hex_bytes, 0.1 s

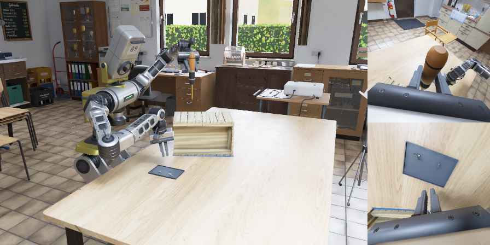R -93 583 1400, 16 98 13, -98 17 -8, 9. L 42 199 1563, 20 51 -83, -97 0 -24, 30. Base. Camera 662, 0 29 96, 100 0 0

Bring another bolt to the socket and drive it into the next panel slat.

84284584E78587C91BEA4800800800800800800FEF800800800
